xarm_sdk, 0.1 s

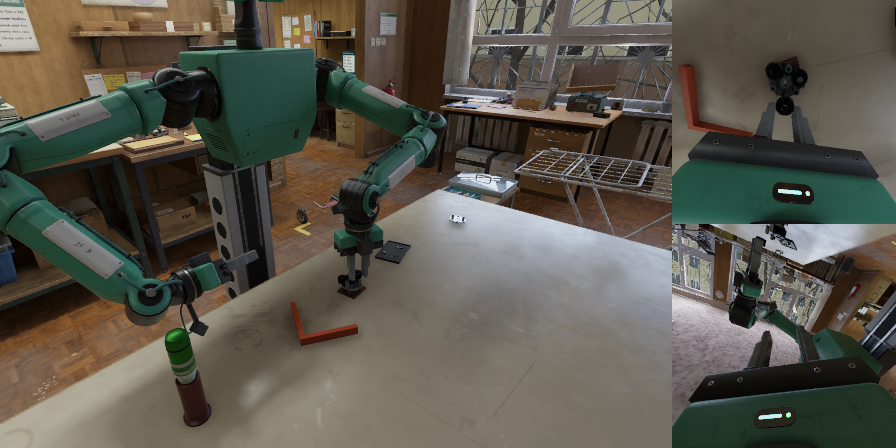R 398 -306 184, 0 100 -1, -87 -1 -50, 37. L 510 -68 75, 0 0 -100, 41 91 0, 25. Base. Camera 1014 -663 602, -62 64 -45, 72 69 -2
right.set_servo_cartesian([397.7, -306.3, 183.6, -91.3, 60.1, -1.0])
right.set_gripper_position(284)
left.set_servo_cartesian([509.7, -67.7, 75.1, -179.9, -0.1, 156.0])
left.set_gripper_position(191)
base.move(0.0, 0.0, 0.0)

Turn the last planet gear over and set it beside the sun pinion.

right.set_servo_cartesian([397.6, -306.2, 183.6, -91.2, 59.9, -0.9])
left.set_servo_cartesian([509.2, -68.6, 73.2, -179.9, -0.2, 156.0])
left.set_gripper_position(0)
